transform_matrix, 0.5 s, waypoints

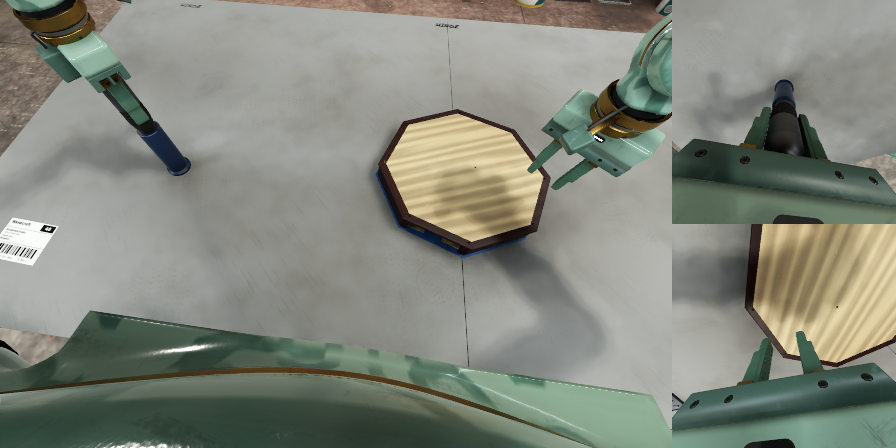R 488 -300 111, 4 0 -100, 62 78 3, 34. L 491 391 157, 0 1 -100, -61 -79 0, 36. Base. Camera 171 8 490, 43 6 -90, 14 -99 0
right matrix: -0.780 0.625 0.042 0.488 0.625 0.781 -0.002 -0.300 -0.034 0.025 -0.999 0.111; gripper: 0.034
left matrix: 0.791 -0.612 0.001 0.491 -0.612 -0.791 0.005 0.391 -0.003 -0.005 -1.000 0.157; gripper: 0.036
base: 0.000 0.000 0.000

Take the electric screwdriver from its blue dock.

right matrix: -0.780 0.625 0.041 0.488 0.625 0.781 -0.001 -0.300 -0.033 0.025 -0.999 0.111
left matrix: 0.790 -0.613 0.002 0.491 -0.613 -0.790 0.005 0.392 -0.001 -0.006 -1.000 0.180; gripper: 0.014
base: 0.000 0.000 0.001
